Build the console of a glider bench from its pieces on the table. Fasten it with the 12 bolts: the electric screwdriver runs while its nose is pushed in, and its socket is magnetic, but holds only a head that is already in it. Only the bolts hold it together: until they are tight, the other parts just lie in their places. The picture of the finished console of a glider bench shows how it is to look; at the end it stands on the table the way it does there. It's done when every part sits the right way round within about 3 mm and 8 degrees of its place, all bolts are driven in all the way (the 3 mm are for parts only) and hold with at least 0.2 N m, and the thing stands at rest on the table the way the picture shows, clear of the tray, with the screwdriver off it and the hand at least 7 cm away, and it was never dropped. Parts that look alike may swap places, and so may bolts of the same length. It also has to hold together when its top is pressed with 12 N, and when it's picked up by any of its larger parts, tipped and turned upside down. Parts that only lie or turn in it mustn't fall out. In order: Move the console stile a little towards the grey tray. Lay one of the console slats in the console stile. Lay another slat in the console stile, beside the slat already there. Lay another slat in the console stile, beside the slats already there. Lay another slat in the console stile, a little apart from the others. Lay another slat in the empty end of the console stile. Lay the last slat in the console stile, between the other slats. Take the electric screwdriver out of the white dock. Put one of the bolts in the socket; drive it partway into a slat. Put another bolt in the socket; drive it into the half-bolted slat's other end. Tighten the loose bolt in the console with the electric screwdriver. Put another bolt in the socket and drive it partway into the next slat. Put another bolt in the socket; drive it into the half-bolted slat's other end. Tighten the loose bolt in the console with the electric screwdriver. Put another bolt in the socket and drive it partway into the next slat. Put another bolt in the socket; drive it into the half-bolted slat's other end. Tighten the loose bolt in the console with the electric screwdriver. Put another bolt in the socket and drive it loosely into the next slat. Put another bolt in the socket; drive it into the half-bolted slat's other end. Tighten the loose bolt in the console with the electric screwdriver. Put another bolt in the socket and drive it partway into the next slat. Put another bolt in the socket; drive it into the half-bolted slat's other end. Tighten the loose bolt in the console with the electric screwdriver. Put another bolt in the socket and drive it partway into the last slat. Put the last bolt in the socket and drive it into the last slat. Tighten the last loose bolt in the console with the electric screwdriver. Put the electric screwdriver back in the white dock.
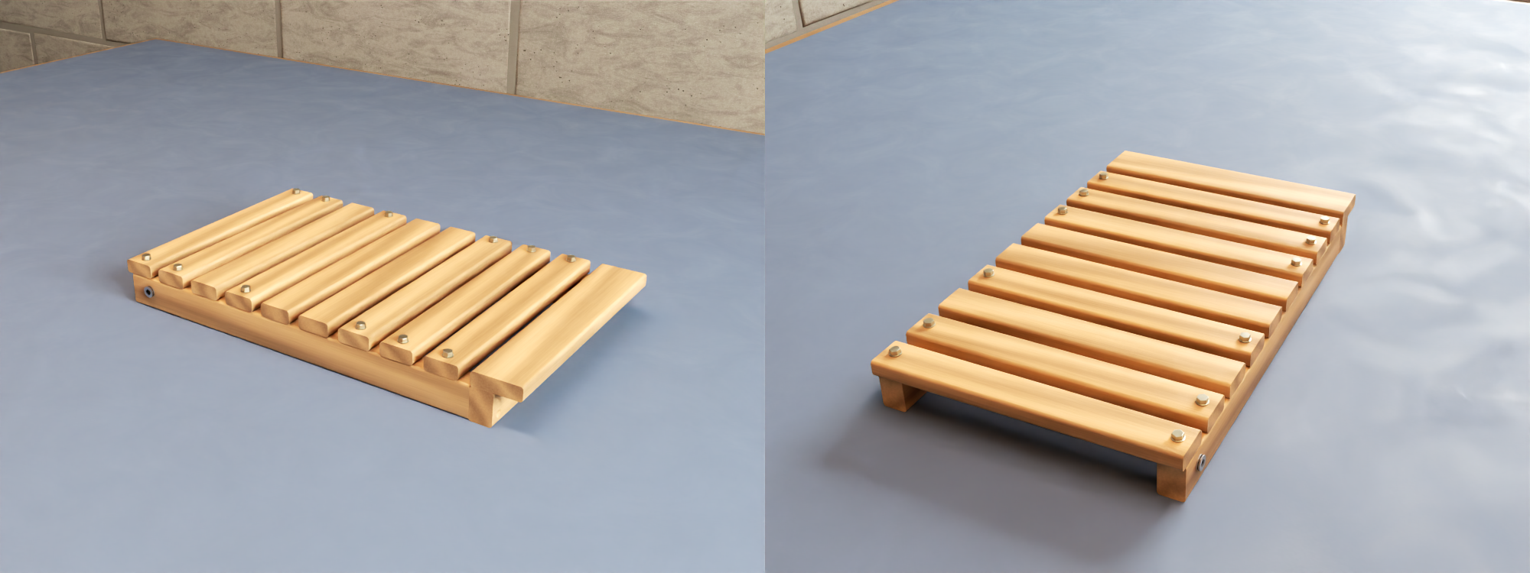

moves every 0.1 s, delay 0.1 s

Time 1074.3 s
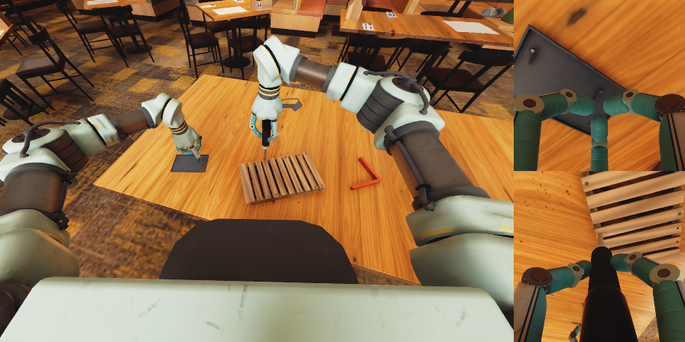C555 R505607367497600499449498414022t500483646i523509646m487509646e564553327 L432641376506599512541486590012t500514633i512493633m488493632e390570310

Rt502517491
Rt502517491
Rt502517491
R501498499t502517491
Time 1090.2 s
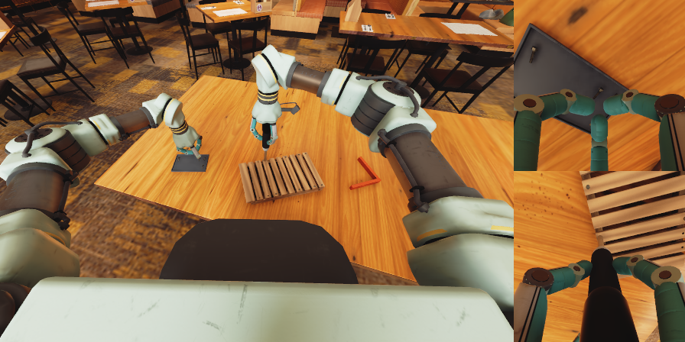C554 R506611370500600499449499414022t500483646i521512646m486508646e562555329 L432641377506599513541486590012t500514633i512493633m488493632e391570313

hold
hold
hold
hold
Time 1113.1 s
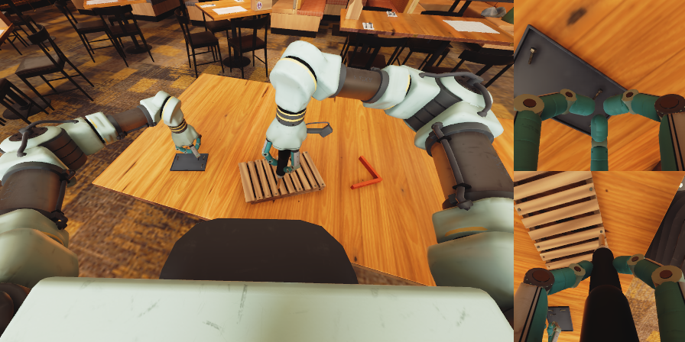C555 R515597328500600500448500414022t500484646i522512646m486508646e584549322 L431639376506599512541486590012t500514633i512493633m488493632e390569311

hold
Ri473485484
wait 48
Rt500520489
hold
hold
hold
hold
hold
hold
hold
hold
hold
hold
hold
hold
hold
hold
hold
hold
hold
hold
hold
hold
L501501499
L503510501
L504519502501500500500
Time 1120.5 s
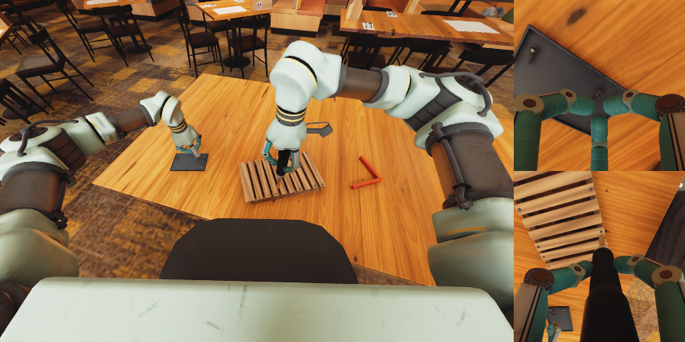C555 R515597329500600500448500414022t500484646i522512646m486508646e584549322 L432640376506599512541486590012t500514633i512493633m488493632e390569311

L504523503
L503522502
L501516500
L501511498
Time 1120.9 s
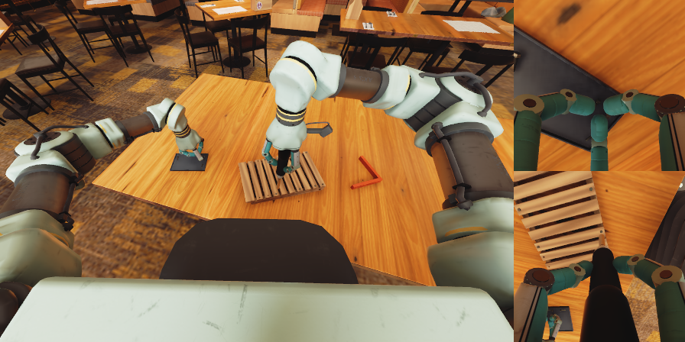C555 R515597328500600500448500414022t500484646i522512646m486508646e584549322 L432647377506599513541486590012t500514633i512493633m488493632e392574311

L501508498
L501506498
L500504498
hold
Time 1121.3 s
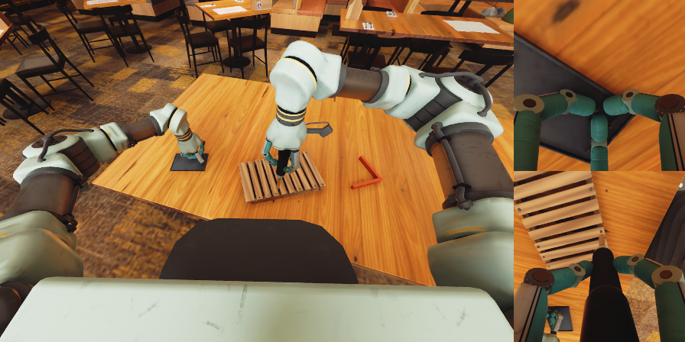C554 R515597329500600500448500414022t500484646i522512646m486508646e584549322 L432650378506599514541485590011t500514633i512494632m488494632e393575311

hold
Lm499499502
R500498499 Lt500495500i497501502m503501502
Li497501501
Lt500495500i497502501m503501501
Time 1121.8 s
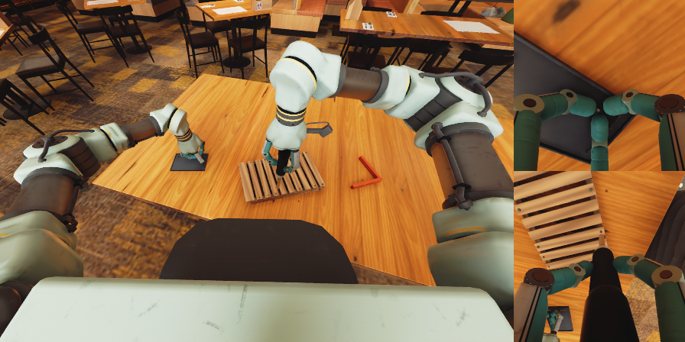C554 R515597329500600500448500414022t500484646i522512646m486508646e584549322 L432650378506599513541485590007t500511633i510494632m490494632e393575312

Lt500495500i497502501m504502501
Lt500500499i501500501m500499501
Lt500498498i498501499m502501499
Lt500496496i495502496m504502496
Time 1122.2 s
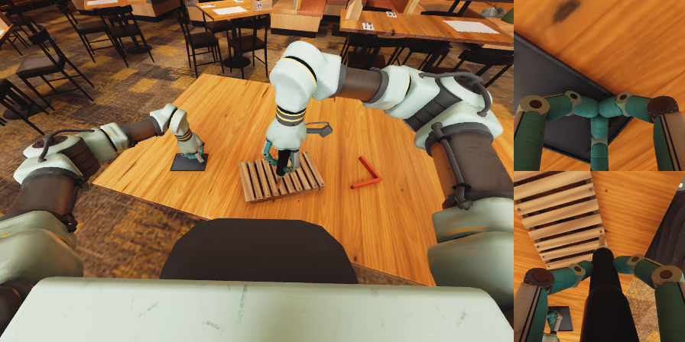C554 R515597329500600500448500414022t500484646i522512646m486508646e584549322 L432650378506599513541485590002t500509633i508496631m492496631e393575312

Lt500497498i497501498m503501498
L501500498m503501499
L501492497t500497498i497502498m504502498
L501483497i496502498
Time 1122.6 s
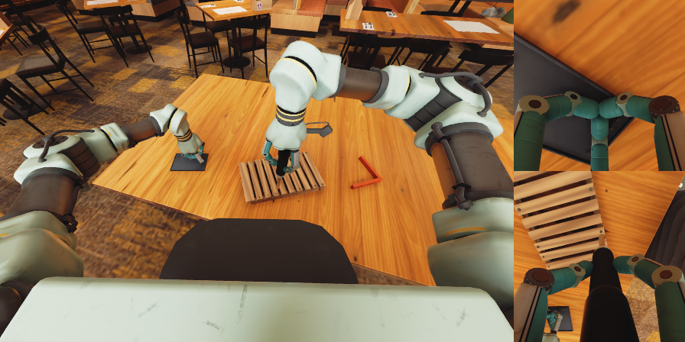C554 R515597329500600500448500414022t500484646i522512646m486508646e584549322 L432650377506599513541486590001t500508632i508496631m492496631e393575311

L501476498t500496498i495503497m505503497
L501475499i494503497
L501483498m506503496
hold
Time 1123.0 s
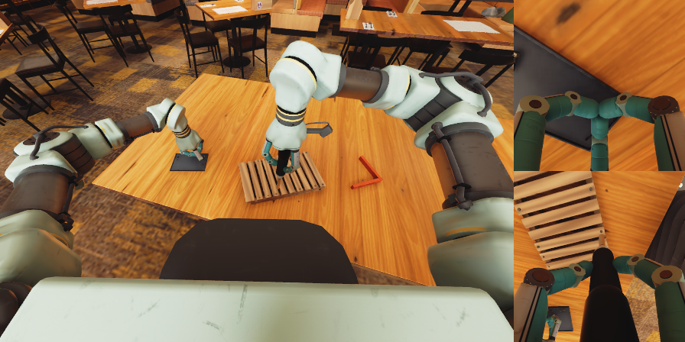C555 R515597328500600500448500414022t500484646i522512646m486508646e584549322 L433644377506599513541485590001t500507632i508496631m492496631e391571311

Li495503496
hold
hold
hold
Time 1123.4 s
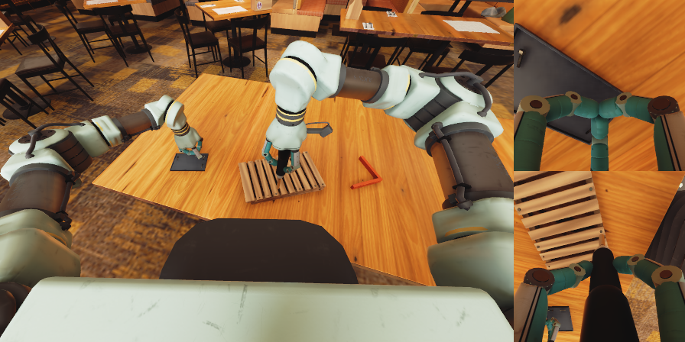C555 R515597328500600500448500414022t500484646i522512646m486508646e584549322 L433643377506599513541486590001t500507632i507496631m492496631e391571311

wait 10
L501498497i494503496
L506499485498500500500
L512500470497499501500t500497498
L519501452495498502500
L525501440494498503500
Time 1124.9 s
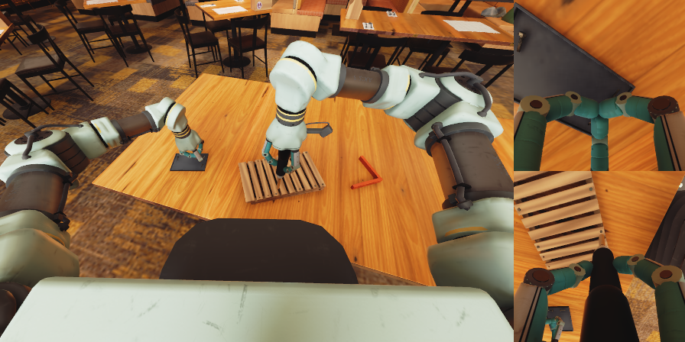C555 R515597328500600500448500414022t500484646i522512646m486508646e584549322 L436643369505599511540488591001t500508632i507496631m492496631e389571309

L527502434493497503500
L526503435492498503500m507503495
L521506447493498502500
L516508462495498502500
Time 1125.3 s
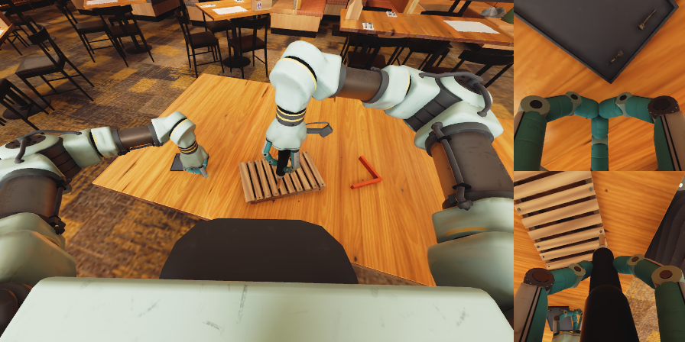C554 R515597329500600500448500414022t500484646i522512646m486508646e584549322 L444645347501600502537497593001t500508632i507496631m492496631e386572307

L510509477497499501500
L505510486
L501510493499500500500
L499510497t500498499i496502497m505502497
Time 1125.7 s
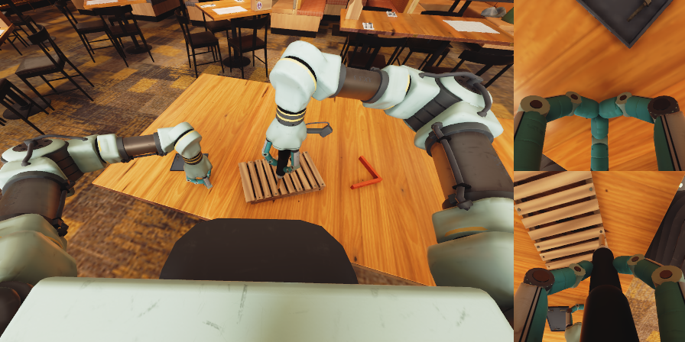C555 R515597329500600500448500414022t500484646i522512646m486508646e584549322 L446648342500600500537500593001t500508632i507496631m492496631e387574307

Lt500499500i498501499m502501499
L500503499t500501500i501500500m499500500
Lt500502500i502499500m498499500
Lt500503500i503498500m497498500
